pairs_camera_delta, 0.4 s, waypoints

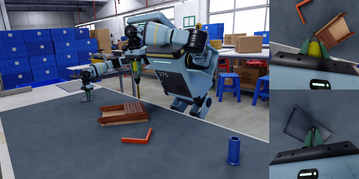R -402 71 1725, 8 96 27, 83 9 -55, 11. L 9 -95 1064, 8 96 26, -66 -15 73, 33. Base. Camera 513, -8 -96 -27

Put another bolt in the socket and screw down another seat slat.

R: position x=+0 y=+3 z=+1 grip=+1 | L: position x=+0 y=-1 z=+0 grip=-32
